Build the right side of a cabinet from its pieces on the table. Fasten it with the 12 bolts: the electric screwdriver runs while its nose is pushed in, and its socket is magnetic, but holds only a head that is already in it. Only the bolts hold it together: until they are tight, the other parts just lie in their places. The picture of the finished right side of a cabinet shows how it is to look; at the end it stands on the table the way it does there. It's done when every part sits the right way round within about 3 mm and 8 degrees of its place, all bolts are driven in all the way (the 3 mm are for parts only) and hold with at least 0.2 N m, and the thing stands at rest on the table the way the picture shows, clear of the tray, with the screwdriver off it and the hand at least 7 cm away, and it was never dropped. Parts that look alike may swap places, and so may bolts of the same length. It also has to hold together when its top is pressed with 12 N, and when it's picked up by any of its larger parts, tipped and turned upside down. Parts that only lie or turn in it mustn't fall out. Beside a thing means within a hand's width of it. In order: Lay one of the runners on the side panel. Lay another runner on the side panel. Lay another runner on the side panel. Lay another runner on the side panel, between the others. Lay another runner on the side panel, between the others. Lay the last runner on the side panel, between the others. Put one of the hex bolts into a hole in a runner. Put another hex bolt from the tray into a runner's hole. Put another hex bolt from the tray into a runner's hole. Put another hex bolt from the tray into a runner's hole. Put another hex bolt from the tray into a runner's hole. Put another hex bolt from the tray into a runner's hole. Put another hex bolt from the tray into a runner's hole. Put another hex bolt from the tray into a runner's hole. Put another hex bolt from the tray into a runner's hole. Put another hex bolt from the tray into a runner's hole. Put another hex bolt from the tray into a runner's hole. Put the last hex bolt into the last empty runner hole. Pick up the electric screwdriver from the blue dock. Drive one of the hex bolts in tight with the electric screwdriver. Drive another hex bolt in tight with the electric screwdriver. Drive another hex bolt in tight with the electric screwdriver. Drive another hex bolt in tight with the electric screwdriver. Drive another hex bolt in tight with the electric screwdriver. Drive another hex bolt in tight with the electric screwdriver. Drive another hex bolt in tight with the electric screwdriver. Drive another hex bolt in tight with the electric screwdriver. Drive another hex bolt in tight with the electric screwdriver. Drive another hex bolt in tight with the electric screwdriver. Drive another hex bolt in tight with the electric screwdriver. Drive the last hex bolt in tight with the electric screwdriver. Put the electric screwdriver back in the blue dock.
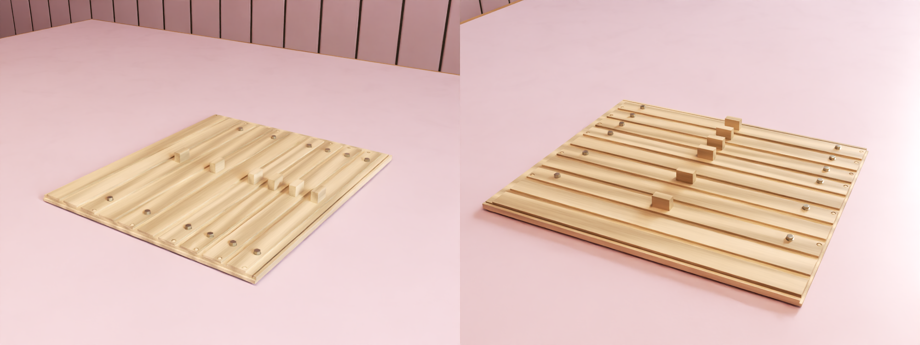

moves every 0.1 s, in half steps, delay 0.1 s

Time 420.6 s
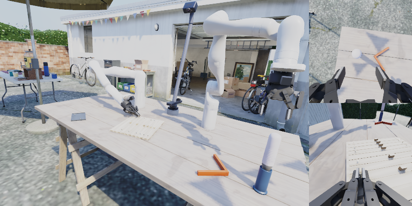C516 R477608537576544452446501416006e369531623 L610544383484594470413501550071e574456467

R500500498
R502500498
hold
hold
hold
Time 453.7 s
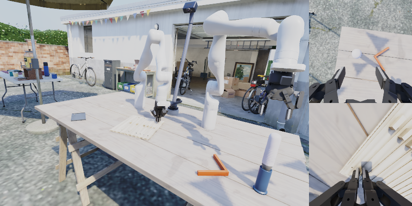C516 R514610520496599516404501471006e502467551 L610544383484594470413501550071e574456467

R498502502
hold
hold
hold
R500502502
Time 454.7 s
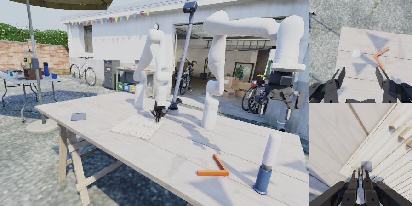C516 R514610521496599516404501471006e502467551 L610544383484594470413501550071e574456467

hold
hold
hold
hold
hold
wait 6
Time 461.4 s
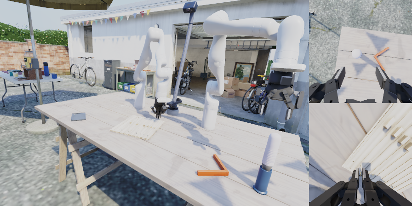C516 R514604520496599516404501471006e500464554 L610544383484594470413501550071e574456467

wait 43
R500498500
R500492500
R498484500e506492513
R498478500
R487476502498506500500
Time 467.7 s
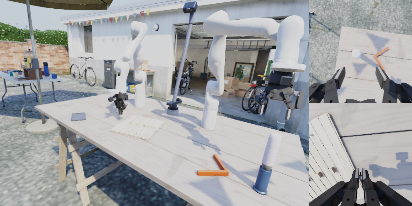C516 R443601520497600496430501571006e471455561 L610544383484594470413501550071e574456467

R400504503483544523500
R398504501485544528500
R402504502486544530500
R402504502488542530500
R406504502492540533500
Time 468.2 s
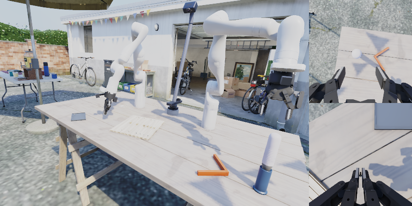C516 R416602521472595488464501593006e472458556 L610544383484594470413501550071e574456467

R412504502493538537500
R420504501494536540500
R424502502498532544500
R429500501500530545500
R431500499502528545500
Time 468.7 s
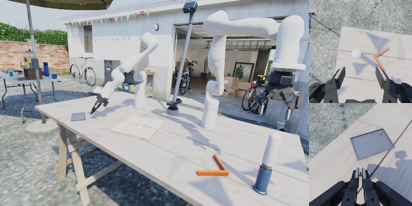C516 R393602522440580498497501600006e492477537 L610544383484594470413501550071e574456467

R435502500504528544500
R443508499507526540500
R453516499506520534500
R465526501505514525500
R480532500505508515500
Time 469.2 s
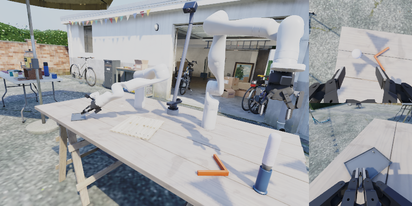C516 R378604522418555516520501598006e515525521 L610544383484594470413501550071e574456467

R492532500503504507500
R498524500
R500516500
R500508502
hold
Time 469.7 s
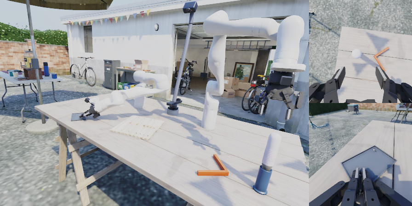C516 R376610522416551519522501597006e516542520 L610544383484594470413501550071e574456467

hold
hold
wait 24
R500500500500500500507
hold
hold
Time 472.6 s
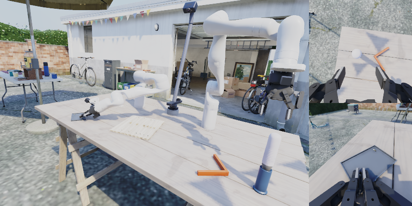C516 R376611522416551519522501598006e516542520 L610544383484594470413501550071e574456467

hold
hold
R500496500
R502492498
R509482496
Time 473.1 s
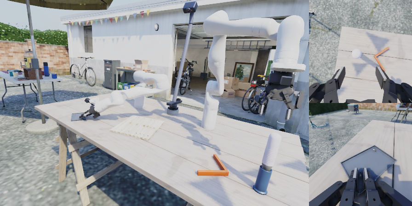C516 R376610523416551519522501598014e516542520 L610544383484594470413501550071e574456467

R517478495
R526476493e528496513
R532480492
R532488490
R528496493500502500500
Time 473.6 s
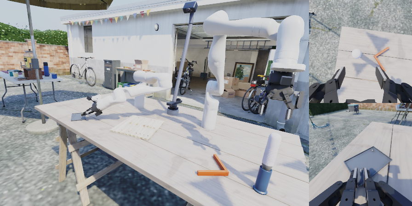C516 R382605521416551518522501598014e522539523 L610544383484594470413501550071e574456467

R517502495
R509504498
R502504502
hold
hold
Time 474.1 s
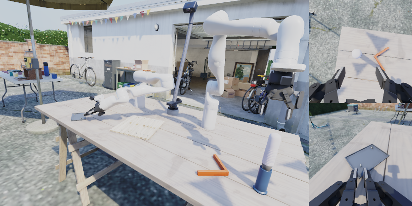C516 R386605520416551519523501597014e526541525 L610544383484594470413501550071e574456467

hold
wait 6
R496502499500502500500
R489506502500504500500
R478512506500506500500
R472516507500508500500
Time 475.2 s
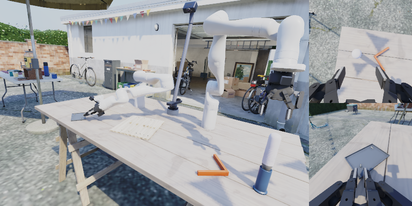C516 R385606520416551520524501597014e524542524 L610544383484594470413501550071e574456467

R472518507500508500500
R474516507500506500500
R478514508500504500500
R485510503
R494506501
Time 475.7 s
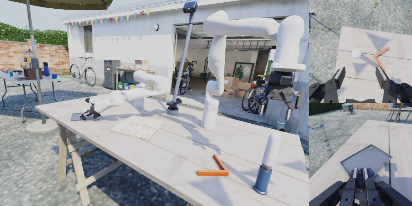C516 R378610522418551525530501595014e517546520 L610544383484594470413501550071e574456467

R498504500
hold
R500502500500500500486
hold
hold
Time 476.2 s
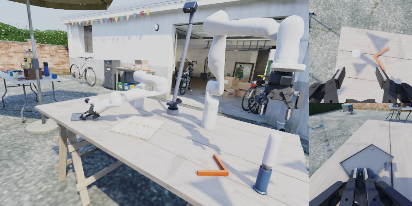C516 R377611522418551525530501595014e516547520 L610544383484594470413501550071e574456467

hold
hold
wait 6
R500500500
R502496498
R509492498
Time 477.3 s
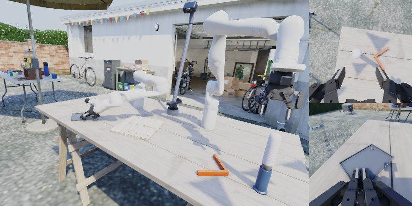C516 R377611522418551525530501595006e516547520 L610544383484594470413501550071e574456467

R521484496498500498500
R538480495497500493500
R560478495496500487500
R578482497495500483500
R594488500492500478500
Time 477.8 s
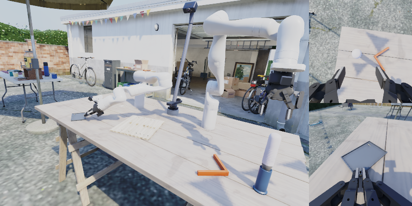C516 R387607522421557524530501595006e521538522 L610544383484594470413501550071e574456467

R604492499491502474500
R608494498491502472500
R608492498491500470500
R610494501491500470500
R610494501491500472500e521418551
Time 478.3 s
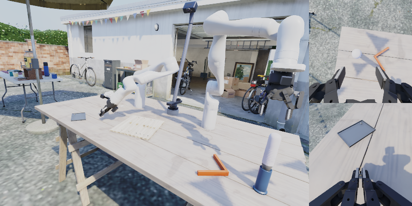C516 R415604522437576519530501595006e530513533 L610544383484594470413501550071e574456467

R610494499491502472500
R608492498491502472500
R608492500491500472500
R610494499491500472500
R610494499491500470500e500440553
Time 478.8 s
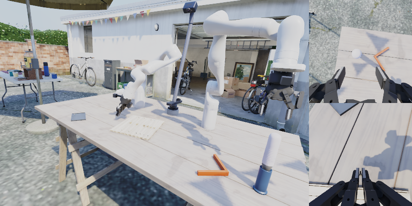C516 R444603523459590512530501595006e534493548 L610544383484594470413501550071e574456467

R610492499491500470500
R610492501491500472500
R610492501491500472500
R610492499489500471500
R608490498490500469500
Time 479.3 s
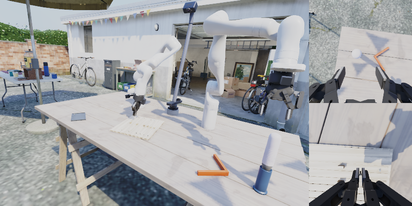C516 R474601523483598504530501595006e534478562 L610544383484594470413501550071e574456467

R610492501491500470500e486462540
R608492498491500472500
R602496499491500474500
R590500499492500476500
R569508499494500480500
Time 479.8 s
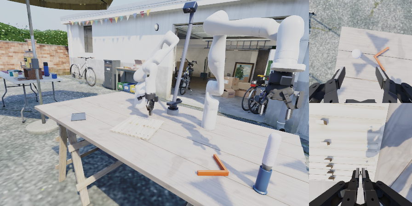C516 R502600524508600497531501595006e530468573 L610544383484594470413501550071e574456467

R547516501496500487500
R522518500498500491500
R506514499
R498508500
hold
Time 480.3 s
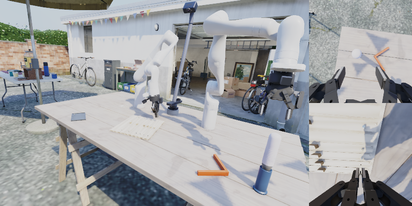C516 R511603524517598494530500595006e529467572 L610544383484594470413501550071e574456467

hold
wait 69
R500502500
R502508500
R502516500
R502522502
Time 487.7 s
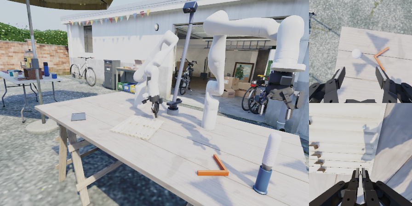C516 R511604524517598494530500595006e529467571 L610544383484594470413501550071e574456467

R500524502
R500518500e510514490
R500512500
R500506502
R498504502
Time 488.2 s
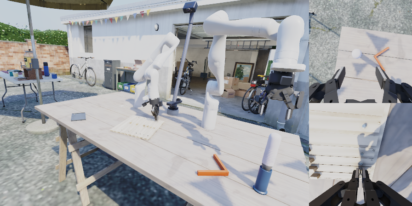C516 R511609524517598495530500595006e531471568 L610544383484594470413501550071e574456467

hold
R498500500
hold
R498500498
hold
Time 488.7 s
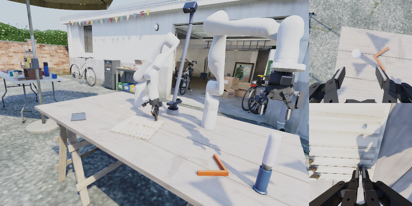C516 R511609524517598494530500595006e531471568 L610544383484594470413501550071e574456467

R500502498
hold
R502502498
R502502500
hold
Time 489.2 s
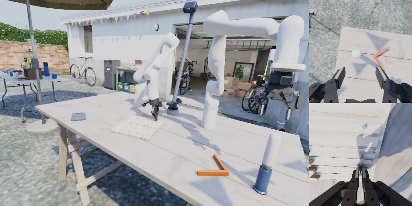C516 R511609524517598495531500595006e531471568 L610544383484594470413501550071e574456467

R502502502
R500502502
hold
hold
R500504500
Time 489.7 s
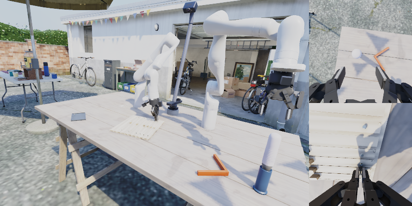C516 R511609524517598494530500595006e530471568 L610544383484594470413501550071e574456467

hold
hold
R500500500
hold
hold
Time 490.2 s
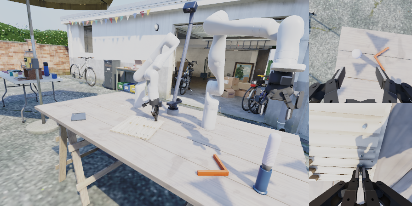C516 R511610524517598495530500595006e531471567 L610544383484594470413501550071e574456467

hold
hold
hold
hold
hold
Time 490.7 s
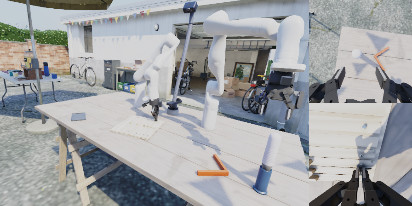C516 R511610524517598494530500595006e531471567 L610544383484594470413501550071e574456467

hold
hold
hold
hold
hold
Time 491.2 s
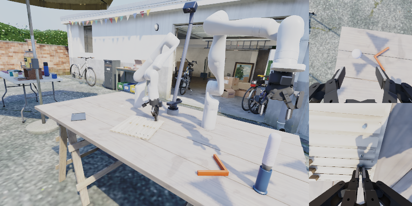C516 R511610524517598494530500595006e531471567 L610544383484594470413501550071e574456467

R500502500500500500515
R500502500500500500504
hold
hold
hold
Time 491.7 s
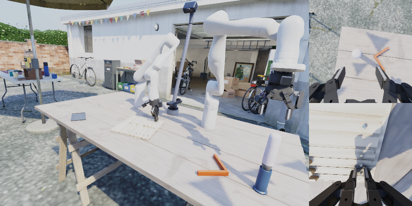C516 R511610524517598494530500595009e531472567 L610544383484594470413501550071e574456467

R500496500
R502492500
R500484498
R498476500500502500500
R484472501500508502500
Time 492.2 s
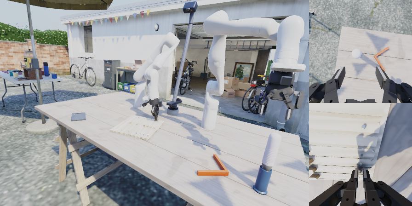C516 R511609524517598494530500595010e530470568 L610544383484594470413501550071e574456467

R467474504502514502500
R440480505503524505500
R419488509503532507500
R404494512503538507500e482502476
R394496510505542507500
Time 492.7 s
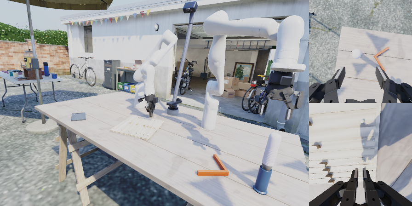C516 R499603525513599493546501589010e526466570 L610544383484594470413501550071e574456467

R390498512507544507500
R390498512507544507500
R390498512507544507500
R390498510507544505500e467526441
R392498510507544503500
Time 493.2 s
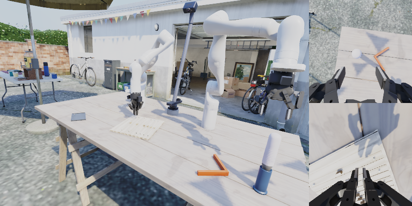C516 R471602528504600494577501564010e519469559 L610544383484594470413501550071e574456467

R390498512509542504500
R392498512509542504500
R392498512509544504500
R392498512507544503500e439540437
R392498512508544501500
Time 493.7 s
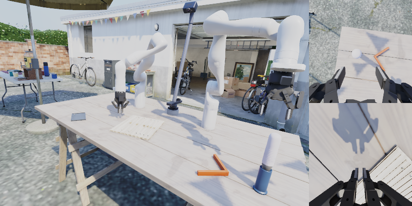C516 R442601530499600501596500528010e506477542 L610544383484594470413501550071e574456467

R394498512508544501500
R392498512510544500500
R394498510508542500500
R392498512508542500500
R394498510509542498500e394550468
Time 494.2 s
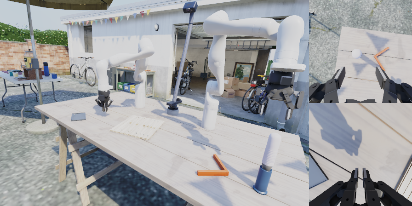C516 R413600533500600510599501488010e484488528 L610544383484594470413501550071e574456467

R392500510509544498500
R392498512507544497500
R393498514505544495500
R396498513505544495500e375548507
R396500511505542495500
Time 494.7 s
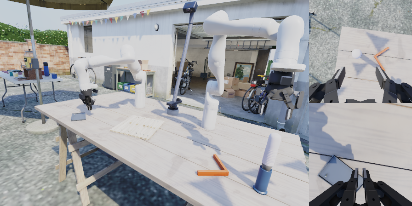C516 R385599535508598516586501450010e454501522 L610544383484594470413501550071e574456467

R396500511505542495500
R400502513505542495500
R415508508503536494500
R432512505501528496500
R457514502500518498500
